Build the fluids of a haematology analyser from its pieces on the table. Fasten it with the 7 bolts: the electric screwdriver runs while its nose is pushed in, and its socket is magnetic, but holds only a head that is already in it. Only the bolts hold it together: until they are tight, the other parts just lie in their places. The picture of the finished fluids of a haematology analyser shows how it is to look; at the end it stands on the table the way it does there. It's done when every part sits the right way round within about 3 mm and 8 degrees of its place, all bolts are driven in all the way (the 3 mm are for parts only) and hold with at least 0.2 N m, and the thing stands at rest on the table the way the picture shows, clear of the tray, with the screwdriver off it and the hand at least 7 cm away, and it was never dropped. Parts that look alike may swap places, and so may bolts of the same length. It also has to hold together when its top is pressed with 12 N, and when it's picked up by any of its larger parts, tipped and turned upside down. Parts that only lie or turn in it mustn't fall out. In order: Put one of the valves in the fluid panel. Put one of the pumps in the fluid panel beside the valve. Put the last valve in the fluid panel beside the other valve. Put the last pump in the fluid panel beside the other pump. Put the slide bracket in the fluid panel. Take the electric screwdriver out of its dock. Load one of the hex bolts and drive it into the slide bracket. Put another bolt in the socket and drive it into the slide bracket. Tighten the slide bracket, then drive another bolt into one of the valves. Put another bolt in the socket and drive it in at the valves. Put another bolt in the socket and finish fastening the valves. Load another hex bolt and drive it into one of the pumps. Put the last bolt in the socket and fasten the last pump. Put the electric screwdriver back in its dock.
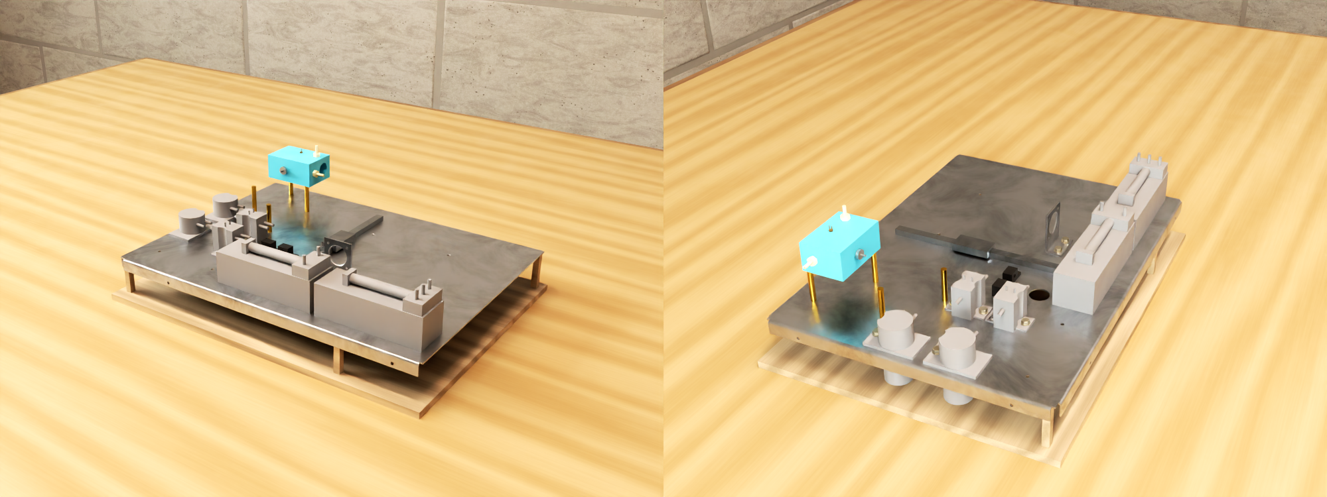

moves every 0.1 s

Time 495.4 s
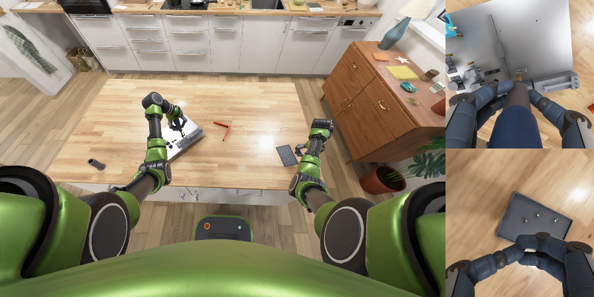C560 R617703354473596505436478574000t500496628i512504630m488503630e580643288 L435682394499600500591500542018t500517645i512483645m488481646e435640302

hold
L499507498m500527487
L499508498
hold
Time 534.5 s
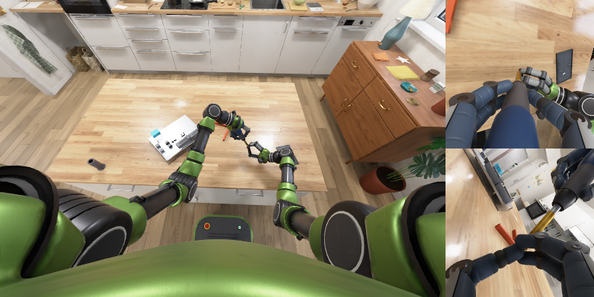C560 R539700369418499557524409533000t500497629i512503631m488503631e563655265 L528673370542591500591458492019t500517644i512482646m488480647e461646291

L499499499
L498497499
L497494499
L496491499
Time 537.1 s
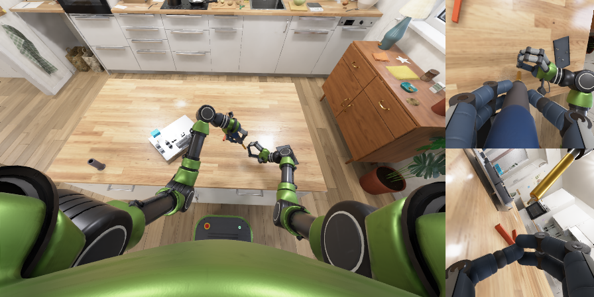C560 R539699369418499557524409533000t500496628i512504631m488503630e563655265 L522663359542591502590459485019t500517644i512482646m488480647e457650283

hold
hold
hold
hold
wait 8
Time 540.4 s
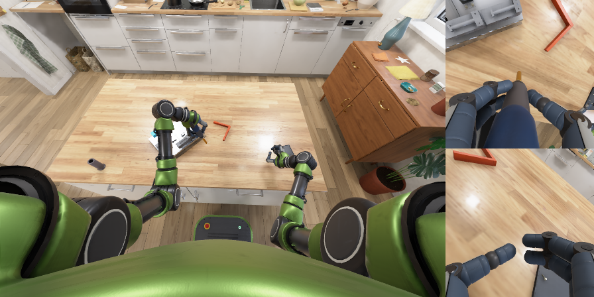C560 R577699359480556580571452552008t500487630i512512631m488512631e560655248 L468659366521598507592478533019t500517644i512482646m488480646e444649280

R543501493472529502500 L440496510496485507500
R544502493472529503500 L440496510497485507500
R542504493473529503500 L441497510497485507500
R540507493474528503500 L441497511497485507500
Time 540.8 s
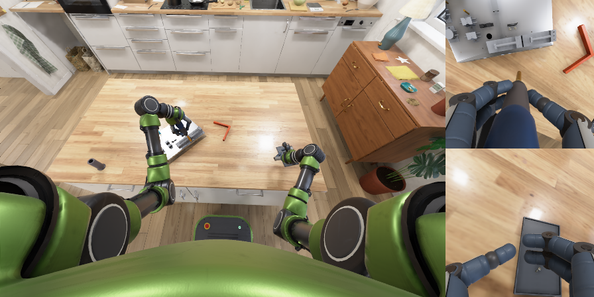C560 R593701357502580560588470537008t500487630i512512631m488512631e564654255 L447658370512599505586487550019t500517644i512482646m488480646e439647283

R537510494475526502500 L441499510496484507500
R532513495478523502500 L442501510496484507500
R524516496481519501500 L446504509496485507500
R517518497486515501500 L452507508497487506500
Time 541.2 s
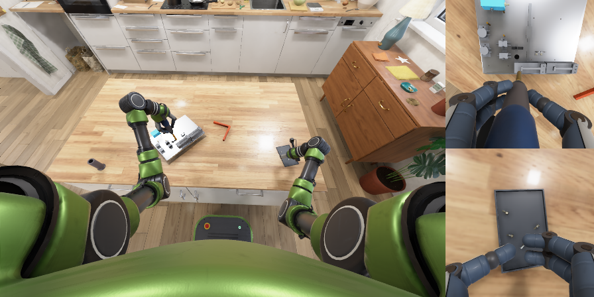C560 R604705354514593534596480517008t500487630i512512631m488512631e570651264 L427659373504600502575496565019t500517644i512482646m488480646e433645287

R509517498491510501500 L461509506498489506500
R505516499495505500500 L469512505498491505500
R502514499 L479513503499493504500
R501513499 L488515501499495503500
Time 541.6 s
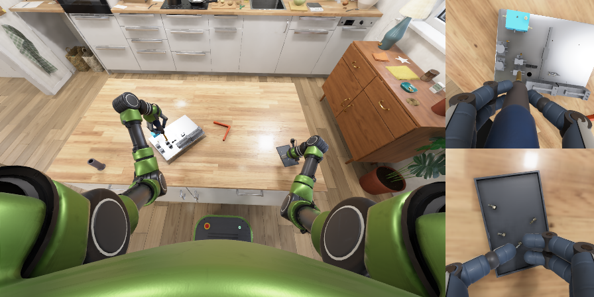C560 R607711354516596524598481511008t500487630i512512631m488512631e572650267 L415664376498600499567502574019t500517644i512482646m488480646e431643289

R500512499 L495516499
R500511499 L498515499
L500509499
hold
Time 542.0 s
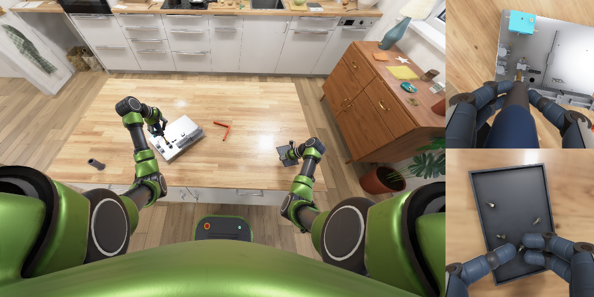C560 R607715354516596524598481511008t500487630i512512631m488512631e572650268 L413669376497600498565503575019t500517644i512482646m488480646e431644287

hold
hold
hold
hold
hold
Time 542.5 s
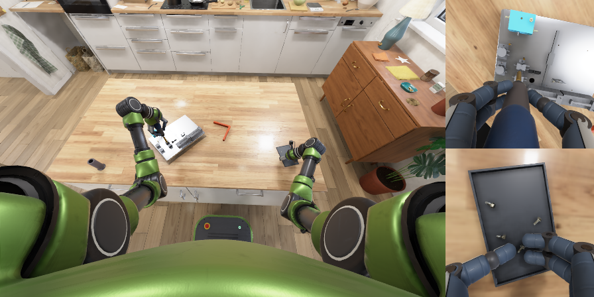C560 R607716354516596524598481511008t500487630i512512631m488512631e572650268 L413669376497600498566503575019t500517644i512482646m488480646e431644287

hold
hold
hold
hold
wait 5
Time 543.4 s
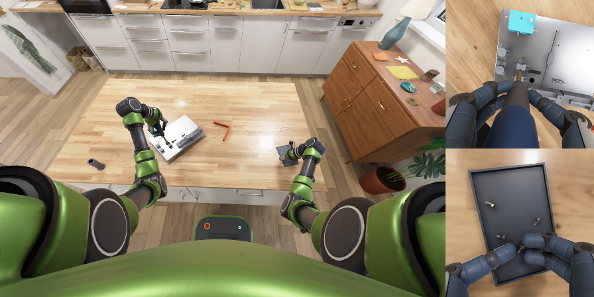C560 R607716354516596524598481511008t500487630i512512631m488512631e572650268 L413669376497600498566503575019t500517644i512482646m488480646e431644287

hold
hold
hold
hold
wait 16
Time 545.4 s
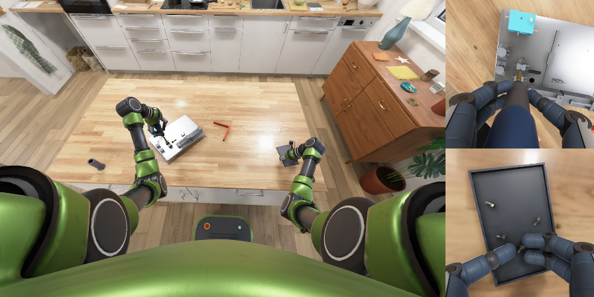C560 R607716354516596524598481511008t500487630i512512631m488512631e572650268 L413669376497600498566503575019t500517644i512482646m488480646e431644287

hold
hold
hold
hold
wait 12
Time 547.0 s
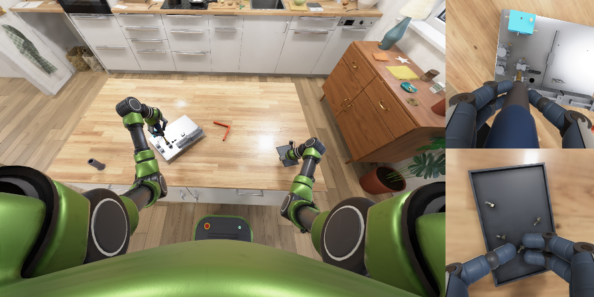C560 R607716354516596524598481511008t500487630i512512631m488512631e572650268 L413669376497600498566503575019t500517644i512482646m488480646e431644287

hold
hold
hold
hold
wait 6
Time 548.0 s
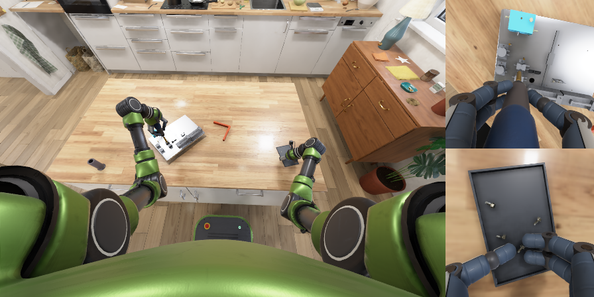C560 R607716354516596524598481511008t500487630i512512631m488512631e572650268 L413669376497600498566503575019t500517644i512482646m488480646e431644287

hold
hold
L500499499
R501500500500501500500 L501501499
R502501500 L501503500
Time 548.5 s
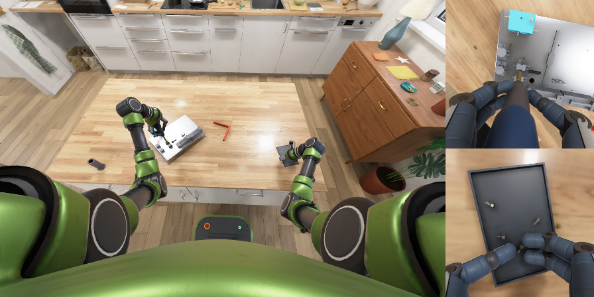C560 R607716354516596524598481510008t500487630i512512631m488512631e572650268 L413670376497600499566503575019t500517644i512482646m488480646e431644287

R502502500 L501504500
R501503499 L501505500
R500503499 L501507499
R500503499 L500508499
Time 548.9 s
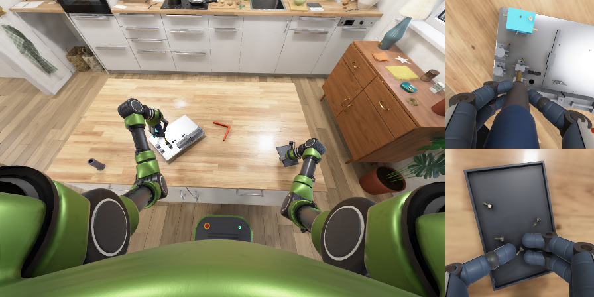C560 R607717354516596524598481510007t500487629i512512631m488512631e572650268 L414673376497600498566503575019t500517644i512482646m488480646e431645287

L500508499
Rt500504501i500495500m500495500 L500507500
R500501499t500504501 L500506499
Rt500504501i500495500m500495500 L500504499
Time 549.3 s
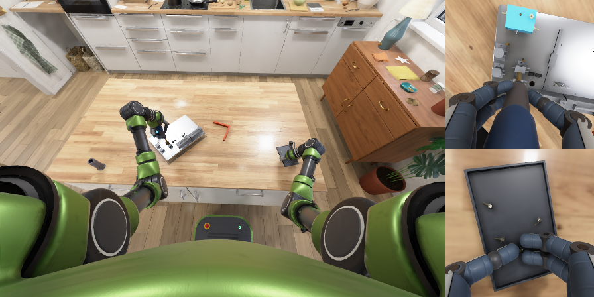C560 R608717354516596524598481510000t500491629i512508631m488508631e573650268 L414676376497600498566503575019t500517644i512482646m488480646e432645286

Rt500504501i500495500m500495500 L500502499
Rt500501499i500499499m500498499 L501501499
Rt500503498i500497498m500497498
Rt500504497i500497498m500496497 L500501499
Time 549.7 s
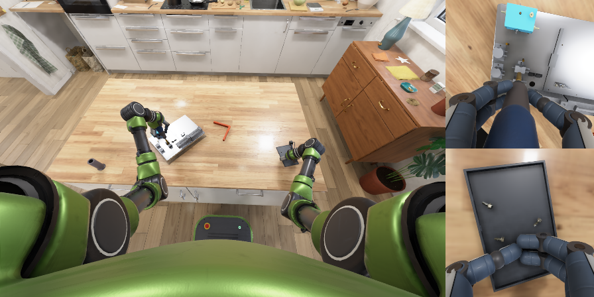C560 R607717354516596524598481510000t500494628i512505630m488507630e573650268 L414677376497600499566503575019t500517644i512482646m488480646e432645286

L500501499
Rm500496498 L500501499
Ri500498499
L500499499
L500499499
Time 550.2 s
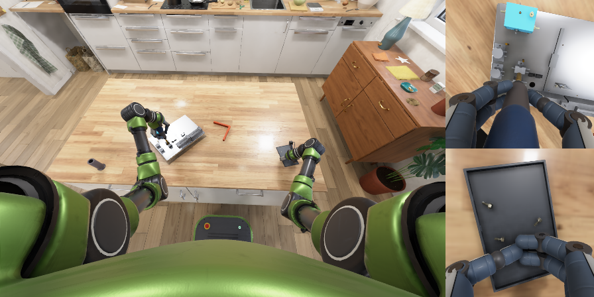C560 R607717354516596524598481510000t500495628i512504629m488506630e572650268 L413677376497600498566503575019t500517644i512482646m488480646e432645285

Rt500503498
hold
hold
hold
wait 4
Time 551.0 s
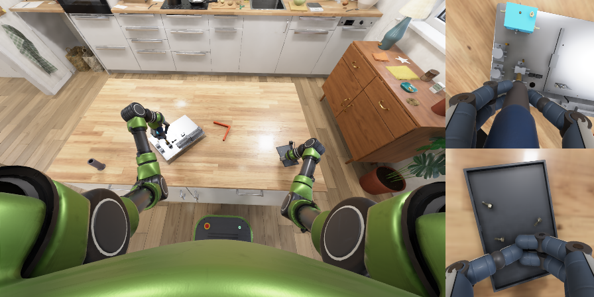C560 R607717354516596524598481510000t500495628i512504629m488506630e572650268 L413678376497600498566503575019t500517644i512482646m488480646e432645285

Rm500496499
hold
hold
hold
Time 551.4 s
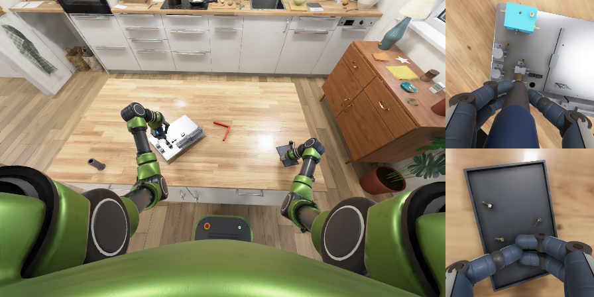C560 R607717354516596524598481510000t500495628i512504629m488506630e572650268 L413678376497600499566503575019t500517644i512482646m488480646e432645285

hold
hold
hold
hold
hold
Rm500496498
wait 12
Lt500473486
hold
hold
hold
hold
L500499499
hold
hold
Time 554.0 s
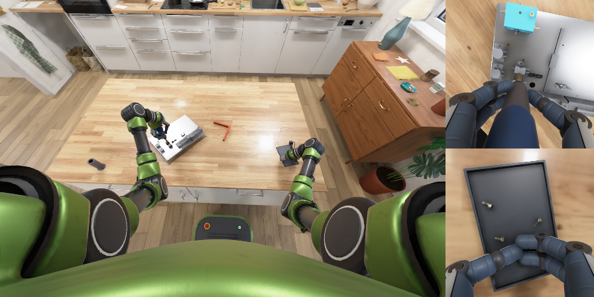C560 R607717354516596524598481510000t500495628i512504629m488506630e572650268 L413678376497600499566503575019t500517644i512482646m488480646e432645285

L501499499
hold
hold
L500499499
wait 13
Rt500503499
hold
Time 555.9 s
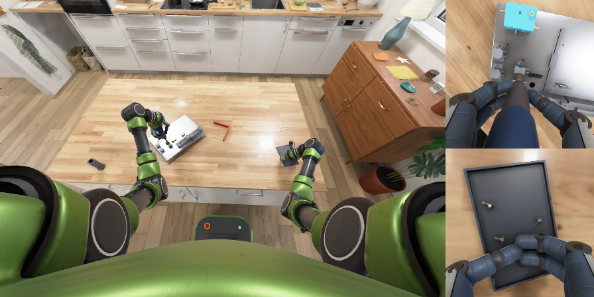C560 R607717354516596524598481510000t500495628i512504629m488505630e572650268 L413678376497600499566503575018t500517644i512482646m488480646e432645285

Ri500498499
hold
hold
hold
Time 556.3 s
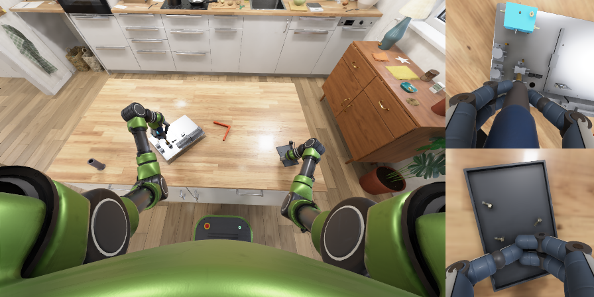C560 R607717354516596524598481510000t500495628i512504629m488505630e572650268 L413678376497600499566503575018t500517644i512482646m488480646e432645285

hold
hold
Rt500504498
hold
hold
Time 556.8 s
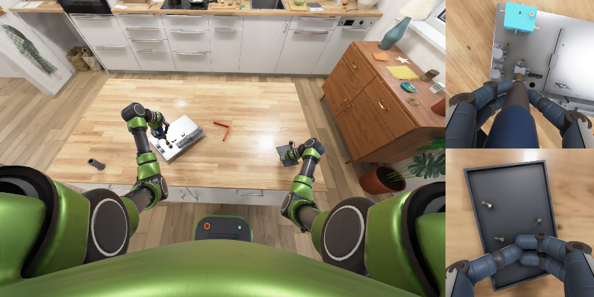C560 R607717354516596524598481510000t500495628i512504629m488506630e572650268 L413678376497600499566503575018t500517644i512482646m488480646e432645285

hold
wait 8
R500498499 L500500499
R500495499 L500501499
R500492499 L500503499
